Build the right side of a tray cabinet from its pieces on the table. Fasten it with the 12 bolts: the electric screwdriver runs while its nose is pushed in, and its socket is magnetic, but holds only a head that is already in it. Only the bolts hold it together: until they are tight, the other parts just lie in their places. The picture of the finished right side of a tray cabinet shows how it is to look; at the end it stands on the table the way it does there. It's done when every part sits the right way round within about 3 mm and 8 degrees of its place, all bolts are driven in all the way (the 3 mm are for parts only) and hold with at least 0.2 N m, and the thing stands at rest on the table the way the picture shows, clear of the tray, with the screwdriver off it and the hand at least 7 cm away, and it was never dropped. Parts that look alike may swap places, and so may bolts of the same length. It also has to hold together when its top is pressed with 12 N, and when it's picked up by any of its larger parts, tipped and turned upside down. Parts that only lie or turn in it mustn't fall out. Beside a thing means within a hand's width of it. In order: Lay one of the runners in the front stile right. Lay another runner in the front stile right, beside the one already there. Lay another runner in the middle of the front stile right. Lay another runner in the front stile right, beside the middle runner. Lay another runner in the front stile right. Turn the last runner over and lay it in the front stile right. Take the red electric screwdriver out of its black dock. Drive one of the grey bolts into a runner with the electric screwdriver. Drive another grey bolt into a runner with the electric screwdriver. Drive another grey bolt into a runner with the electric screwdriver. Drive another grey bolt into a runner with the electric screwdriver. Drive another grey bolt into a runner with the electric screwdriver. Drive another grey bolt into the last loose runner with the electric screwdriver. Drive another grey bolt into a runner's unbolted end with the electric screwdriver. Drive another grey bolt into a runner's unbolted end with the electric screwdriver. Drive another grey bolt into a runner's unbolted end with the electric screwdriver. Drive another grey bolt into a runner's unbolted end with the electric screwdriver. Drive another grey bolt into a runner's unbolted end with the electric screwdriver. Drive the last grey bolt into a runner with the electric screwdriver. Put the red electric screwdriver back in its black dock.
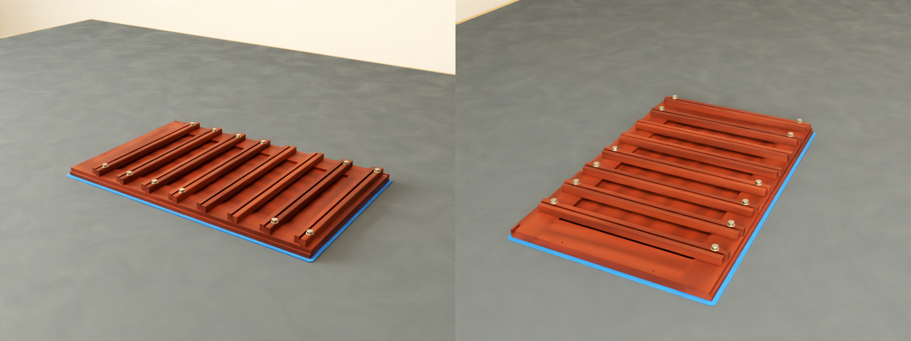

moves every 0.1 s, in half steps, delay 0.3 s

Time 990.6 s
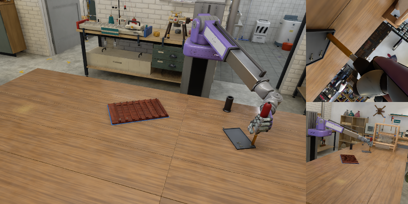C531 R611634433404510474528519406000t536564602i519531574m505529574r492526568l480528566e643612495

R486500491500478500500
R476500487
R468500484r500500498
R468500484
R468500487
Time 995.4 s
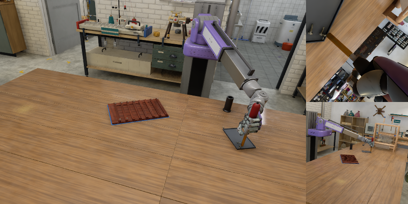C531 R596632428404510473529519406000t536564602i519532574m505529574r491526568l480528566e630610491

R501502516501534499500
R501506510500520500500
R499508504
R492504500r500501498
R490498498500502497500
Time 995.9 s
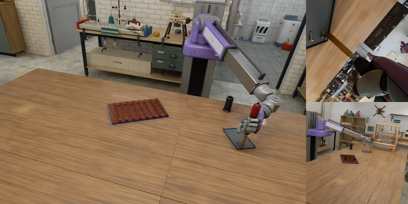C531 R596633433400510501501519402000t536564602i519532574m505529574r491526569l480528566e639611483

R490494498
R493490501
R493486501
R490484501r500500498
R487488498
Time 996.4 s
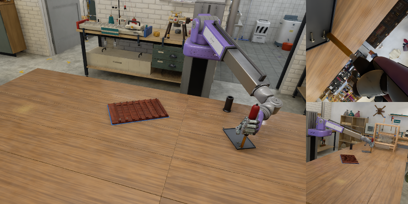C531 R595633432401510502500519402000t536564602i519532573m505529574r491527568l480528566e638612481

R487490496
R487492496
R489492497t498502500r500499498
R492494500
R494494500t498503499
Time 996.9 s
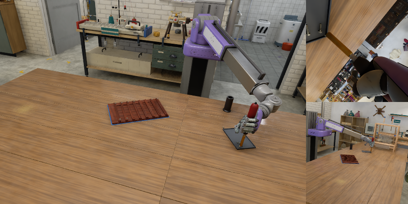C531 R593631431401511502500519402000t536564602i519532573m505529574r492527568l480528566e636609481

R497490500t498502499
R497488500
R492488497t499501499
R489492494r500500499
hold
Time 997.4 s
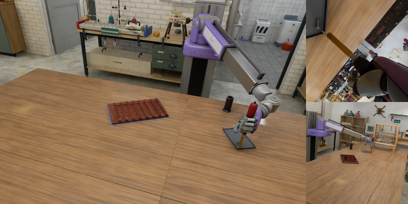C531 R592630431401510502500519402000t536564602i519532574m505529574r492526568l480528566e635609480

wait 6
Ri502499497
hold
hold
hold
Ri501499497
R499496501499496499500
R499496499499488499500i500499497
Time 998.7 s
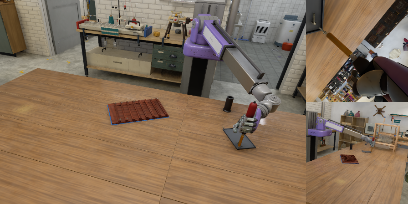C531 R590629430401510502500519402000t536564602i520531574m505529574r492526568l480528566e634608479

R500498497499480499500
R501498496501472499500
R503498494501468499500
R503498494499466499500
R503498494499468499500
R501498496500474497500
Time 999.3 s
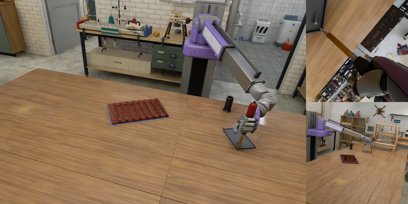C531 R591629428401510490511519402000t536564602i519531574m505529574r492526568l480528566e631609483

R500498497500482497500
hold
R499496501
hold
hold
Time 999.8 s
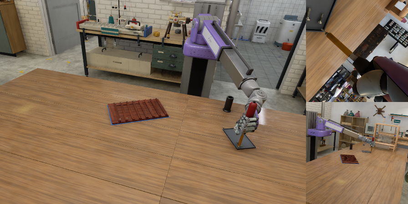C531 R592630425406510467534519408000t536564602i519531574m505529574r492526568l480528566e624608491

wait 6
R499498501
R497500503
R497502503
R497500503
R499500501
R497500503
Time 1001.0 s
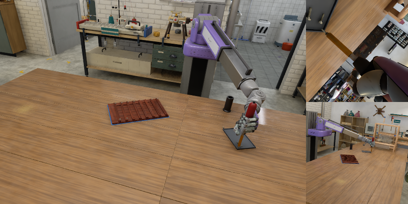C531 R591630425406510467535518408000t536564602i519531574m505529574r492526568l480528566e624609491

R497502503
hold
R496500501
R496502501
R499500501
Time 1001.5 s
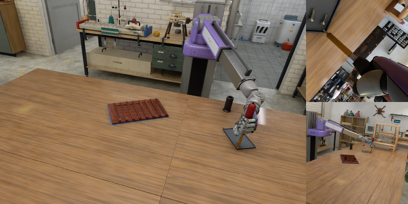C531 R591631425406510466535518408000t536564602i519531574m505529574r492526568l480528566e623610491

hold
R499500501
hold
Rr500501498
hold
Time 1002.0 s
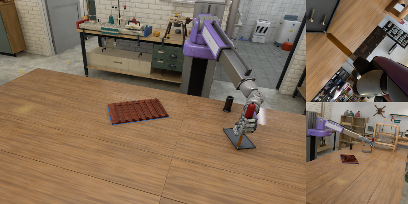C531 R591632425406511467535518408000t536564602i519531574m505529574r492526568l480528566e623610491

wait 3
Rr500500498
R499498501
R497494503
R499488504r500499499
R499486501
R499484499
R499490499
R499494501500500500500
hold
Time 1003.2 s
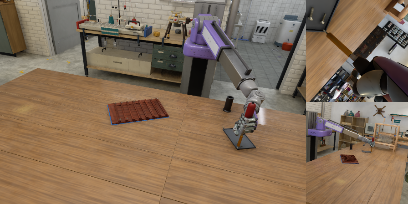C531 R591630425406511467535518408000t536564602i519531574m505529574r492526568l480528566e623609491

R500496503
hold
hold
hold
Rr499500498
hold
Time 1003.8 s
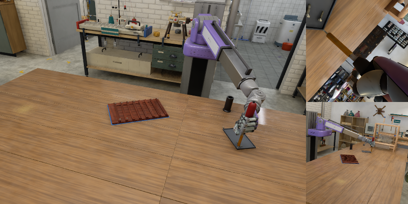C531 R591629425406510467535519408000t536564602i519531574m505529574r492526568l480528566e623608490

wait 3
R496490501i500500497
R490484501r500500498
R472476505501504499500
R448472509501510499500
R422470514500514500500i501499497
R406472515499518499500t498502500
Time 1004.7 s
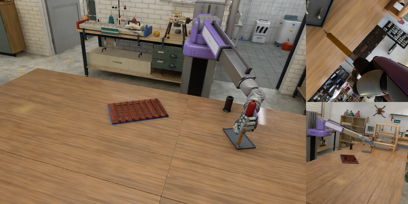C531 R590628425406510467535519408000t536564602i519532573m505529574r491526568l480528566e623607490

R399476519499520499500
R399480519501520499500
R399482525501518499500
R399480528500520500500
R400480532500520500500r500500499
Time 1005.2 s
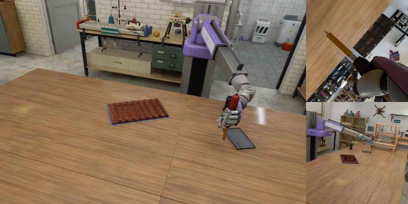C531 R569622429403510480522519404000t536564603i519532573m505529574r491526568l480528566e611602489

R402480534500520500500
R403484535499520499500
R402486536499520499500
R402490539500520500500
R402490542500520500500
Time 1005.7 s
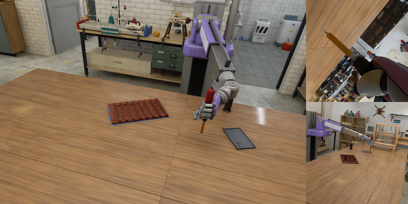C531 R545618436401510496506519402000t536564603i519532573m505529574r492526568l480528566e594599490

R400492546500522500500
R396494550500522497500
R397500555500522497500
R399502559500522500500
R406504563500522500500i501498497r501500498
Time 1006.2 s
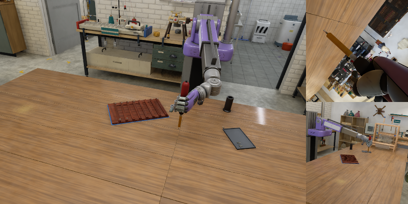C531 R517617448402510515487519403000t536564603i519532573m505529574r492526568l480528566e573597492

R407504568500522500500
R410504565499520499500
R411504563499520499500
R411504566500522500500i502499497
R411508569500522500500r499500499
